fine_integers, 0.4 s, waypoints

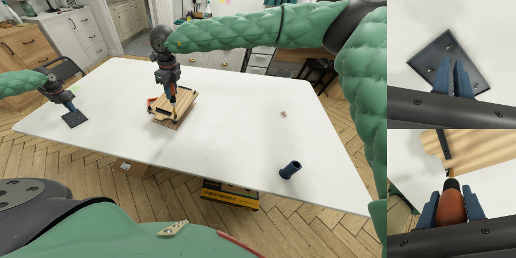R 621 247 230, -1 -2 -100, 96 -26 0, 35. L 575 882 39, 0 0 -100, 26 -97 0, 9. Camera 136 27 604, 63 15 -76, 24 -97 0
62074,24657,23048,24866,18995,-259,3460,57517,88155,3945,31155,4042,-15,867

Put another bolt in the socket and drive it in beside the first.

62032,24571,22296,24991,19062,-262,0,57623,88109,3910,31157,4035,-14,933
